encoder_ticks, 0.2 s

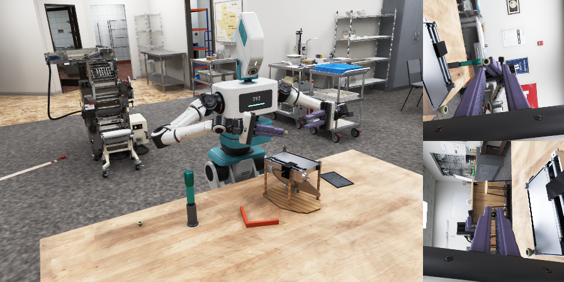R joints 40 66 -33 121 -65 34 59, 486 -109 317, 45 87 -19, -13 -14 -98, 8. L joints 49 54 -45 109 -40 39 27, 480 45 334, 19 -98 0, 0 0 100, 29. Torso joints 307. Base. Camera 1533 -942 768, -85 41 -34, 45 89 -5
2506,2803,1674,3428,1305,2435,2718,8,2610,2660,1538,3287,1592,2492,2352,29,307,0,0,2048

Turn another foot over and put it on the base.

2528,2747,1606,3477,1179,2331,2793,0,2610,2660,1538,3287,1592,2492,2352,29,307,0,0,2048
